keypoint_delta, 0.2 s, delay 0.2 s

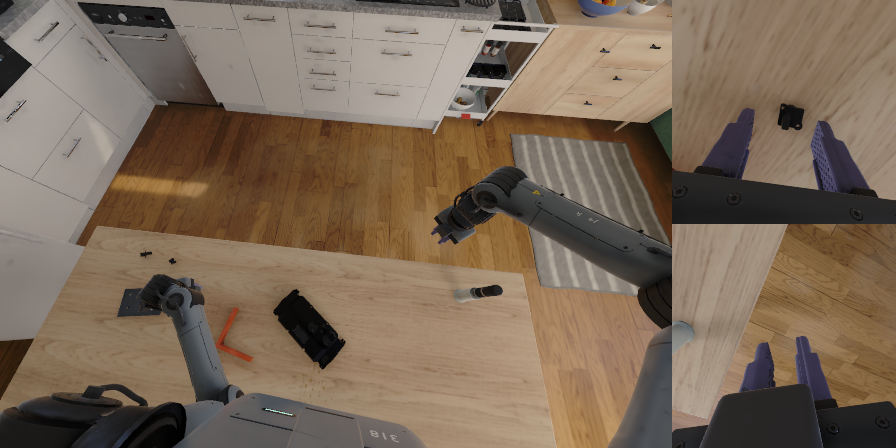R 336 688 237, 0 100 0, -50 0 87, 24. L -490 831 57, -9 100 -2, -25 0 97, 56. Base. Head 10 68. Camera 864, 0 93 38, 100 0 0

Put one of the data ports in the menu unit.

R500500500 L500500500511500461491500539 B500500500 E501500
